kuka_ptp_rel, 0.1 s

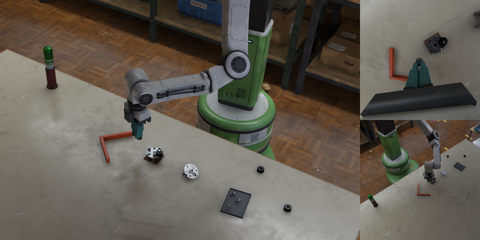R joints -33 41 83 84 -41 -90 -20, 742 -173 98, -1 0 -100, 48 88 -1, 7. Torso joints 588. Base. Camera 2071 450 1349, -73 -26 -63, -37 93 5

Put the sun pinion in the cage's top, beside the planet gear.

PTP_REL {A1 -0.31, A2 0.61, A3 0.06, A4 -1.42, A5 -0.73, A6 0.73, A7 3.54}
GRIP(0.0)
